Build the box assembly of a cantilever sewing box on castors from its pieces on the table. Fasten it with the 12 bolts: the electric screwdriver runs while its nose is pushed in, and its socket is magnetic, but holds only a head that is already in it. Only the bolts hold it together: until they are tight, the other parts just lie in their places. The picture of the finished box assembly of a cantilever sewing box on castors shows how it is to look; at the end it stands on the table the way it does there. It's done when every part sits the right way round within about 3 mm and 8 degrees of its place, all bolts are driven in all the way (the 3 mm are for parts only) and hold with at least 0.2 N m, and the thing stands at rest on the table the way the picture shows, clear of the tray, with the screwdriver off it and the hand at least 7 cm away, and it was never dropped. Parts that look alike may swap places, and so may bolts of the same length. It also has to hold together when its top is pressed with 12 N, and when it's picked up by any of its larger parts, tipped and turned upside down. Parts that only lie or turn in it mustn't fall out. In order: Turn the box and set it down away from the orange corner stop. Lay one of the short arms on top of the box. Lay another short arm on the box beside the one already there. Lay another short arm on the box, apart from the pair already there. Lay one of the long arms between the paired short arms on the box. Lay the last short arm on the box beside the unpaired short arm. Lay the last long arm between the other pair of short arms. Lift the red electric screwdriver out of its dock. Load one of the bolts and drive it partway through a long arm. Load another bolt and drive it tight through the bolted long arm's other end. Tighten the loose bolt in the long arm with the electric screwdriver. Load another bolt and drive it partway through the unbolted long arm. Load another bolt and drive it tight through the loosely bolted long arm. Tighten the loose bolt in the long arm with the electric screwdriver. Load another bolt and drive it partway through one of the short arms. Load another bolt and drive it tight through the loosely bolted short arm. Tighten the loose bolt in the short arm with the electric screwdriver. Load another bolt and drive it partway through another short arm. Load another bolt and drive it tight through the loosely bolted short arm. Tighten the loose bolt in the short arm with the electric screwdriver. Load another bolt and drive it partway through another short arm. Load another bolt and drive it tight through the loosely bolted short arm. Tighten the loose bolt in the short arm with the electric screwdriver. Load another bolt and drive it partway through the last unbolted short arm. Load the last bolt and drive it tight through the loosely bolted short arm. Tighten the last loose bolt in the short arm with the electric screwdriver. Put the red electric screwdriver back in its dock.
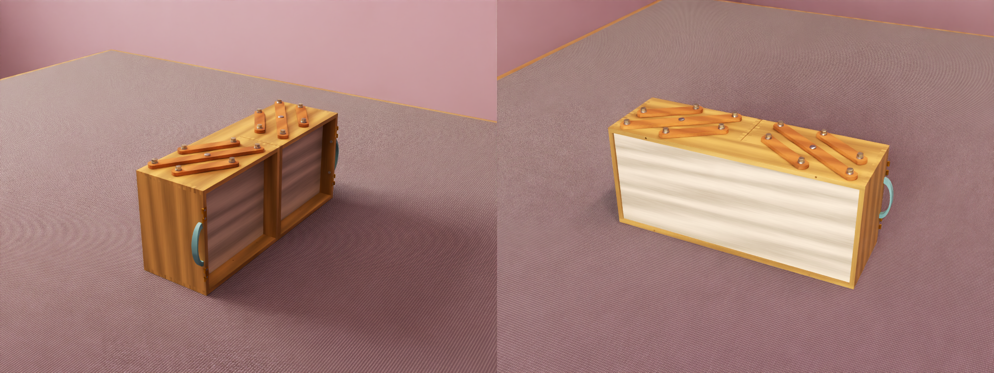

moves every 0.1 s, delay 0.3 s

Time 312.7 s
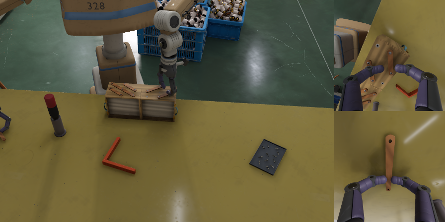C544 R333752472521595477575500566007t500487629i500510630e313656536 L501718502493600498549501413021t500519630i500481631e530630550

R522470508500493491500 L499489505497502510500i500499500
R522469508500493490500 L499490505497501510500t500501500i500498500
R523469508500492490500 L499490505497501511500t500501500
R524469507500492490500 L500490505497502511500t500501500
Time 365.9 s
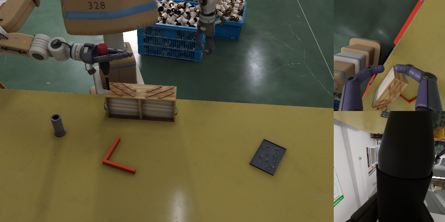C544 R466666485597500477523501597000t500523643i500530658e341670518 L539694537500600500549500413020t500519630i500482630e561609584

R520492507t500538460
R510495504t500539458
Rt500538460
Rt500539458
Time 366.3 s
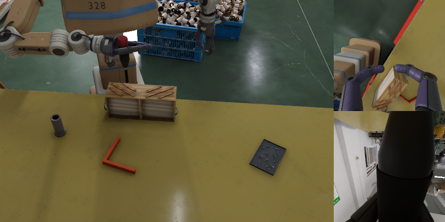C544 R482661490598499478522500598000t500523643i500530658e356669513 L540694537500600500549500413020t500519630i500482630e561609585

Rt500538460
R499498501t500539458
Rt500538460
Rt500539458
Rt500538460
Rt500539458
Rt500538460
Rt500539458 B500501499
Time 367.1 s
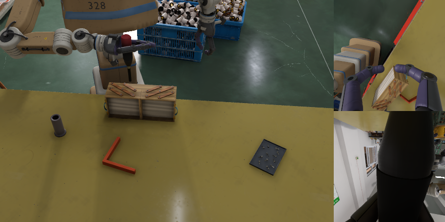C544 R484661490598499478522500598000t500523643i500530658e359669512 L540694537500600500549500413020t500519630i500482630e561609585

Rt500538460 B501502498
Rt500539458 B501503497
Rt500538460 B501504495
Rt500539458 B501505494
Rt500538460 B502506494
Rt500539458 B502507494
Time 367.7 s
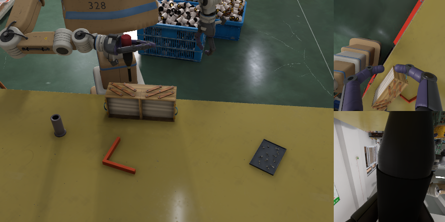C544 R484661490597499478522500597000t500523643i500530658e359669513 L540694536500600500548500412020t500519630i500482630e562609584

Rt500538460 B502508492
Rt500539458 B502508491
Rt500538460 B502509491
Rt500539458 B503510491
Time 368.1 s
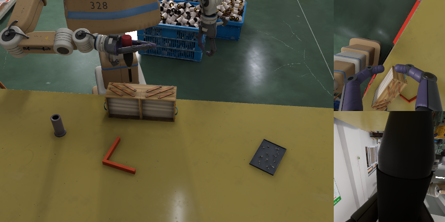C544 R484661489597499476524500597000t500523643i500530658e360669514 L541694534500600500547500412020t500519630i500482630e564609582

Rt500538460 B503510490
Rt500539458 B503510489
Rt500538460 B503510489
Rt500539458 B503511489
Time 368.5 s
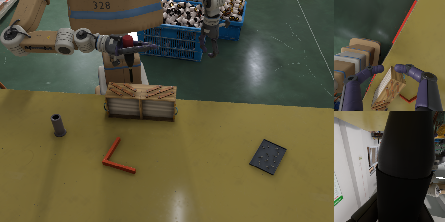C544 R485661488596499474526500596000t500523643i500530658e362669516 L543694532500600500544500410020t500519630i500482630e567609578

Rt500538460 B503511489
Rt500539458 B503511489
Rt500538460 B503511489
Rt500539458 B503510489
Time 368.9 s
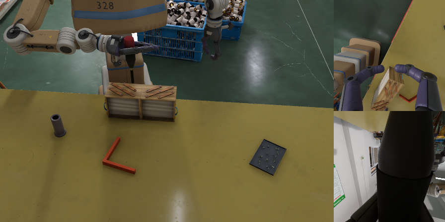C544 R486661486596499470530500596000t500523643i500530658e364669518 L545694528500600500542500409020t500519630i500482630e571609574

Rt500538460 B503510490
Rt500539458 B502510490
Rt500538460 B502509490
Rt500539458 B502509491
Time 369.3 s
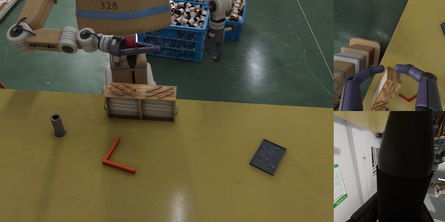C544 R487661485595499467533500595000t500523643i500530658e366669521 L548694525500600500539500408020t500519630i500482630e574609570

Rt500538460 B502508492
Rt500539458 B502507492
Rt500538460 B502507493
Rt500539459 B502506494
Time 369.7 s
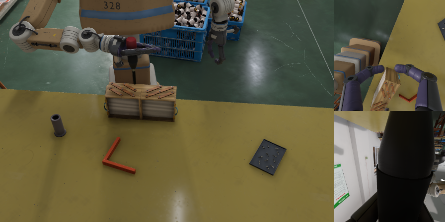C544 R488661484594499465535500594000t500523643i500530658e367669523 L549694522500600500536500407020t500519630i500482630e577609566

Rt500538460 B502505495
Rt500539459 B501504496
Rt500538460i500440478 B500503497
Rt500539458
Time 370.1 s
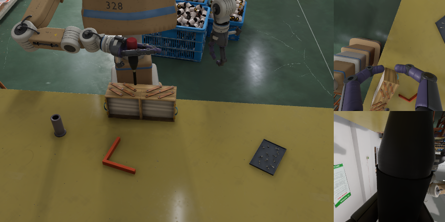C544 R488661483593499463537500593000t500523643i500530658e369669524 L551694519500600500534500406020t500519630i500482630e580609563

Rt500538460 B501501499
Rt500539458
Rt500538460 B500501499
Rt500539458 B500502498
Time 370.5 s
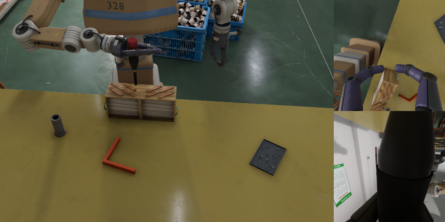C544 R488661482592499462538500593000t500523643i500530658e369669525 L551694519500600500533500406020t500519630i500482630e581609562

Rt500538460 B500503497
Rt500539458 B500504496
Rt500538460 B500505495
Rt500539458 B501506494
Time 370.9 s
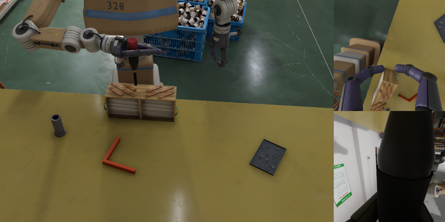C544 R488661482592499462538500592000t500523643i500530658e369669525 L551694518500600500533500406020t500519630i500482630e581609561

Rt500538460 B501507493
Rt500539458 B501508492
Rt500538460 B501509492
Rt500539458 B501509491
